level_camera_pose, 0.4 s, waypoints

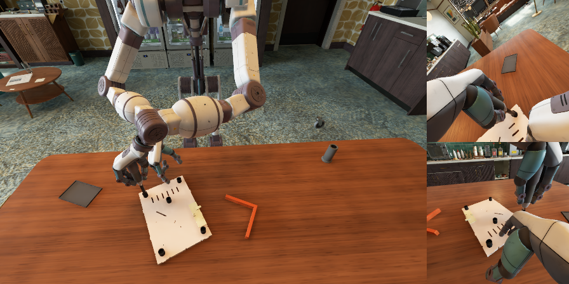R -192 679 542, 51 85 -10, -39 12 -91, 60, tips 21 3 153, 21 113 154, 8 54 93. L -298 593 438, 7 100 -6, 95 -5 31, 19, tips 23 -36 153, 35 -76 154, 10 -74 154. Base. Camera 1487, -1 68 73, 100 2 0
R452670386551585490461512409060t500500500i500500500m500500500 L426648359507600494595495531019t500500500i500500500m500500500 B500500500

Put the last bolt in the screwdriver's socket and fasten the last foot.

R452670386551585489461512409060i500501500 L425650359508599493595494530003t506467487i495525489m499510495
